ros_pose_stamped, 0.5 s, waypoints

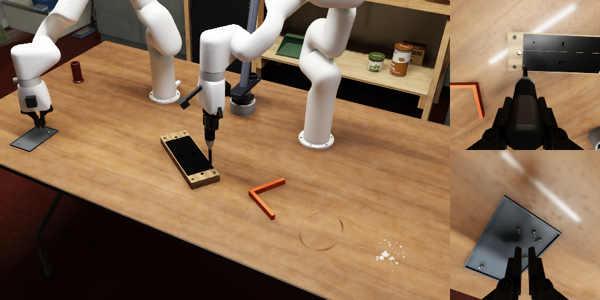R 508 -566 60, 4 4 -100, -60 80 1, 8. L 413 98 210, 4 -3 -100, -55 -84 0, 30. Camera 1548 773 1049, -71 -39 -58, -48 88 0
right_pose: {position: {x: 0.5075, y: -0.5659, z: 0.0598}, orientation: {x: -0.316, y: 0.948, z: 0.013, w: 0.026}}
right_gripper: {position: 0.0080}
left_pose: {position: {x: 0.4127, y: 0.0980, z: 0.2101}, orientation: {x: 0.958, y: -0.285, z: 0.025, w: 0.008}}
left_gripper: {position: 0.0299}

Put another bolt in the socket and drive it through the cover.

right_pose: {position: {x: 0.5091, y: -0.5727, z: 0.0433}, orientation: {x: -0.301, y: 0.953, z: 0.007, w: 0.023}}
right_gripper: {position: 0.0090}
left_pose: {position: {x: 0.4128, y: 0.0980, z: 0.2110}, orientation: {x: 0.958, y: -0.285, z: 0.025, w: 0.008}}
left_gripper: {position: 0.0000}
